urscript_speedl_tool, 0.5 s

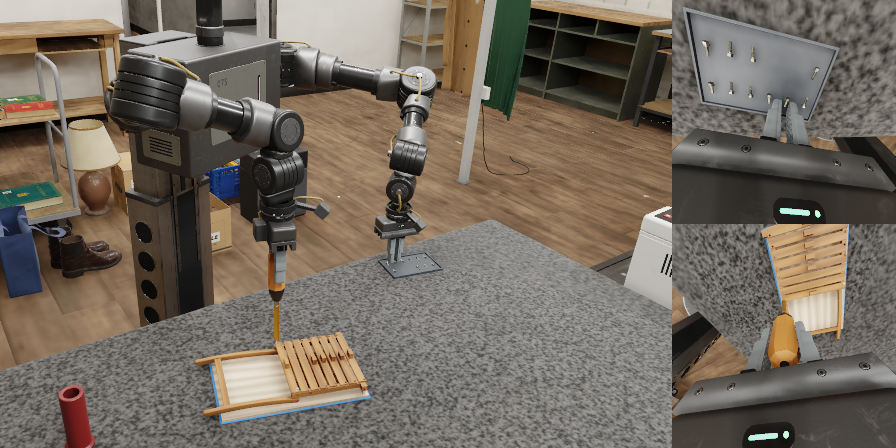R -83 625 1044, 0 100 -1, 30 -1 -95, 31. L 198 814 1462, 0 100 0, -93 0 -37, 9. Base. Camera 829, 2 44 90, 100 -5 0

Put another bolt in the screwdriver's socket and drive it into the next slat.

speedl(in_tool([0.002, 0.005, 0.002, 0.00, 0.00, 0.00]), a=5) # right
rq_move(255) # right
speedl(in_tool([0.000, 0.000, 0.000, 0.00, 0.00, 0.00]), a=5) # left
rq_move(233) # left
set_base([0.000, 0.000, 0.000])
